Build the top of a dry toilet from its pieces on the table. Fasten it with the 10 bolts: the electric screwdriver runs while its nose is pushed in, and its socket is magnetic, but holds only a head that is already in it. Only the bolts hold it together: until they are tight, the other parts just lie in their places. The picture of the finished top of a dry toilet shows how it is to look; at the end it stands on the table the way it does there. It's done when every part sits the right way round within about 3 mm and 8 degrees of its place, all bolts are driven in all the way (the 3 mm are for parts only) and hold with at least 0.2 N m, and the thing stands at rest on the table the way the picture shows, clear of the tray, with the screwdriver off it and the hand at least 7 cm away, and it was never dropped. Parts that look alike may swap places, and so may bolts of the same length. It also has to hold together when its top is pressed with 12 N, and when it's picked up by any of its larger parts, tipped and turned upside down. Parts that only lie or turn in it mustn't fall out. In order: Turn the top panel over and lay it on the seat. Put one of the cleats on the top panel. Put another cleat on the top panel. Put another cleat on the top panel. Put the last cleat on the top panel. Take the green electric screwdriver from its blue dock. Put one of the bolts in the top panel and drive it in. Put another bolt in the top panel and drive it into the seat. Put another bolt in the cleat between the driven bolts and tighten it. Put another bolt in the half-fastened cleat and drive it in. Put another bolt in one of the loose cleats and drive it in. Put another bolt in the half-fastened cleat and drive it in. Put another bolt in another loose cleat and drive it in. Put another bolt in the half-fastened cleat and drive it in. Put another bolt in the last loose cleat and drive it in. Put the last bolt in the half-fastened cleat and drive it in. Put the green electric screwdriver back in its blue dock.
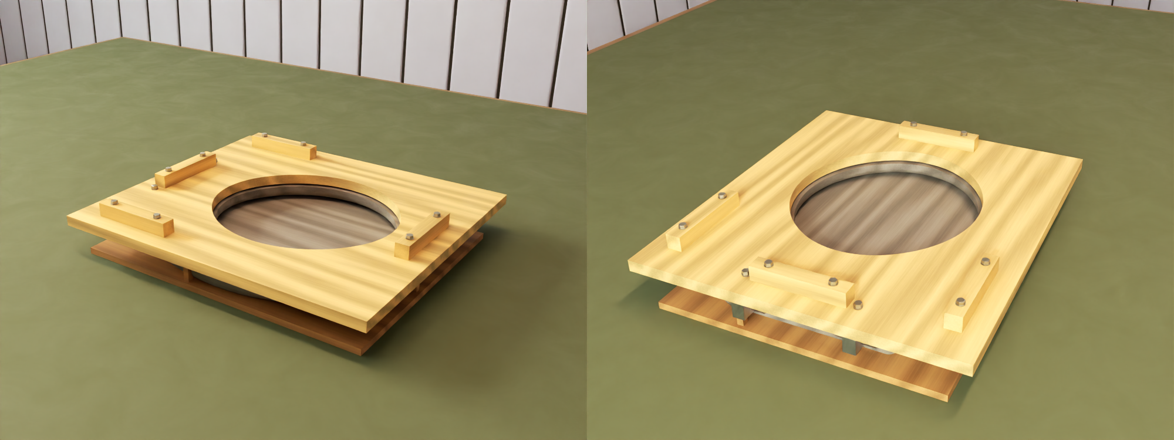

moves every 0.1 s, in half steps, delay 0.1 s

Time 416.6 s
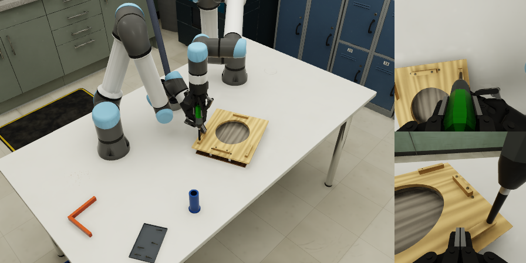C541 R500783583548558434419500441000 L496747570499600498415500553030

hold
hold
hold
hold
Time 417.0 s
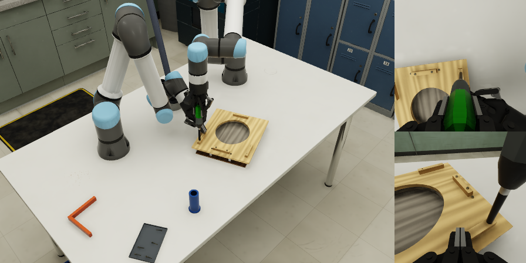C541 R500783583548558434419500441000 L496747570499600498415500553030

hold
hold
hold
hold
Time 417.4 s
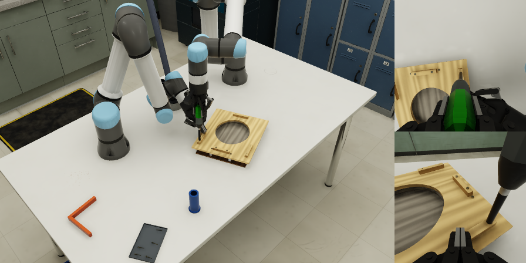C541 R500783583548558434419500441000 L496747570499600498415500553030

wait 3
L499506502
hold
hold
L502508501
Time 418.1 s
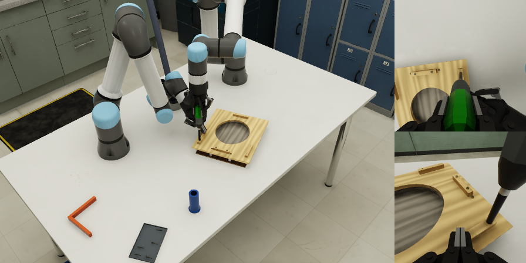C541 R500783583548558434419500441000 L495747570500600498415501553030

hold
hold
L500506500
hold
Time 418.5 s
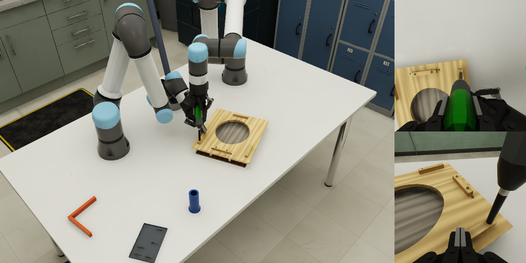C541 R500783583548558434419500441000 L496747570499600498415500553030

hold
hold
hold
L499506502
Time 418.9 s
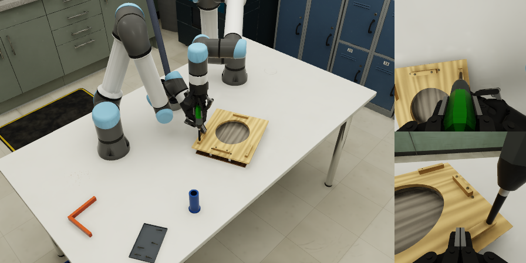C541 R500783583548558434419500441000 L496747570499600498415500553030

hold
hold
L500508500
hold
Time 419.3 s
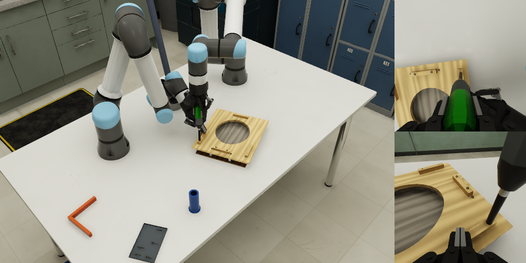C541 R500783583548558434419500441000 L495748570499600498415501553030

hold
hold
hold
hold
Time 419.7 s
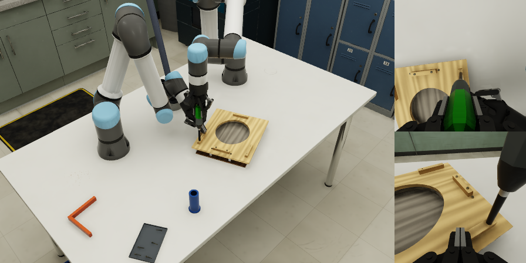C541 R500783583548558434419500441000 L495748570499600498415500552030

hold
hold
L502508501
hold
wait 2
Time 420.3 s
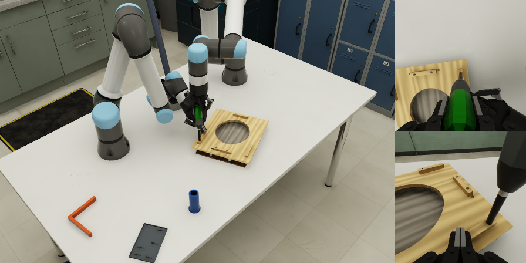C541 R500783583548558434419500441000 L496748570499600498415500553030

L500508500
hold
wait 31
R498498504
R494488506
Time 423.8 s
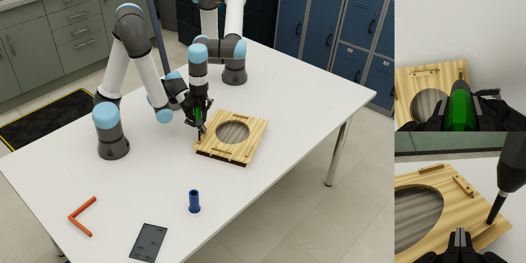C541 R500783583548558434419500441000 L496748570499600498415500553030

R493472508500500500506
R493458510
R502512496 L500500500
hold
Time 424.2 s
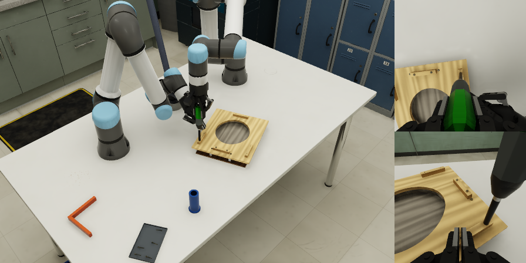C541 R499777585549558435419501441002 L496748570499600498415500553030

hold
R502498501 L500504500
L500504500
hold
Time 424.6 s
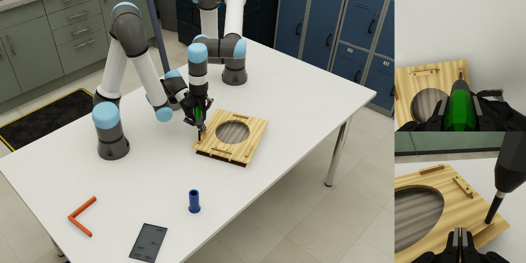C541 R500782584548558434419500441002 L496747570499600498415500553030

hold
hold
hold
hold
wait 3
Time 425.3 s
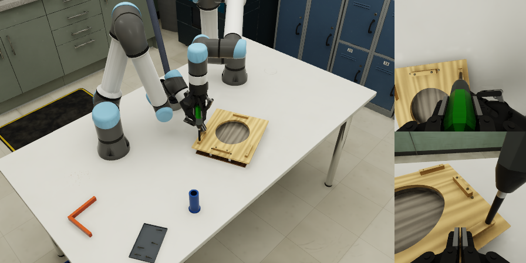C541 R500782584548559434419500441002 L495747570499600498415500553030

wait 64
L500502500
L500492500
L502480501
L506466501
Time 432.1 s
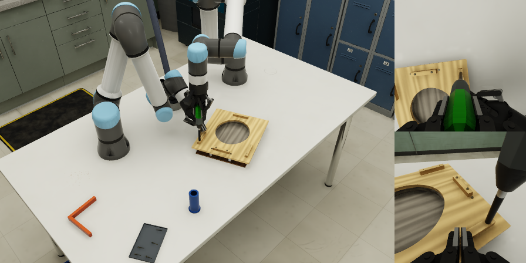C541 R500782584548559434419500441002 L495747570499600498415500553030

L518456505
L546458520
L573466533
L586472539
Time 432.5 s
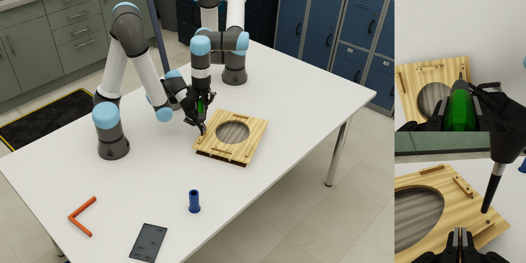C541 R500782584548559434419500441002 L503739573499600498415501553030

R501498498500500500518 L585478546
R505492491500500504500 L579482552
R511480479498502512500 L576488557
R525464459498502521500 L569496562
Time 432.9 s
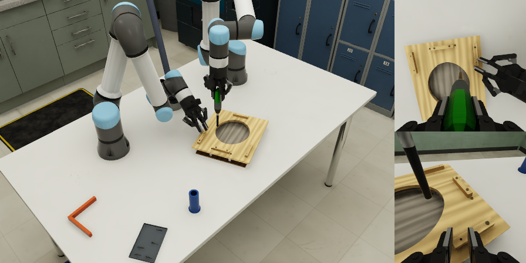C541 R500781582546559434419498441020 L520735583499600498415500553030

R537448445498504529500 L566502567
R541438436500504534500 L563510573
R541434431499504536500 L562516579
R538436430498504538500 L561516581
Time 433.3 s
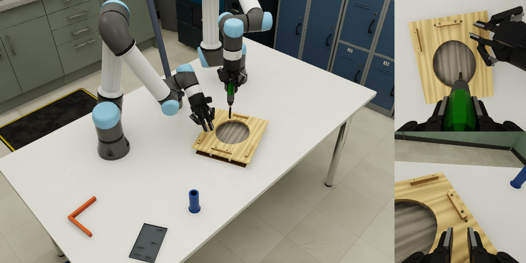C541 R508770570531567432420479444020 L534736598499600498415501553030

R533442429501504537500 L559514580
R526448426503504536500 L558512579
R518452424505504537500 L554510577
R515456422508504536500 L551508573
